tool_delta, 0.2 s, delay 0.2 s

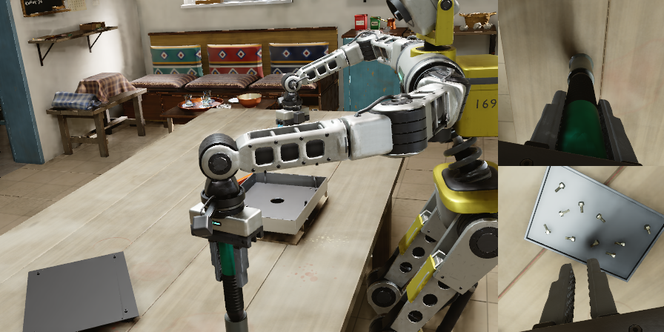R 111 587 1797, -1 100 -4, 81 3 58, 15. L -65 479 788, 0 100 -1, -84 1 53, 32. Base. Camera 647, -3 34 94, 100 7 0

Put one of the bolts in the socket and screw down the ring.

R500502503501500534500 L500500501500500500468 B500500500
